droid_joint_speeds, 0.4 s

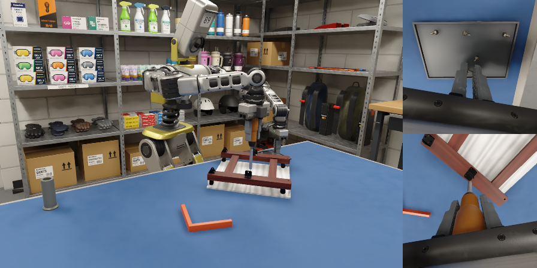R joints 91 34 -82 67 -93 98 -132, 559 -235 217, 0 0 -100, 26 97 0, 35. L joints 69 45 -88 91 75 -77 99, 464 226 25, 0 0 -100, -79 62 0, 11. Torso joints 387. Base. Camera 1036 -1170 507, -58 77 -26, 80 60 1

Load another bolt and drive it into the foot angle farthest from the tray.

[0.00, 0.00, 0.00, 0.00, 0.00, 0.00, 0.00, 1.00, -0.01, -0.19, 0.02, -0.20, 0.01, 0.00, -0.01, 0.93, 0.000, 0.000, 0.000, 0.000]
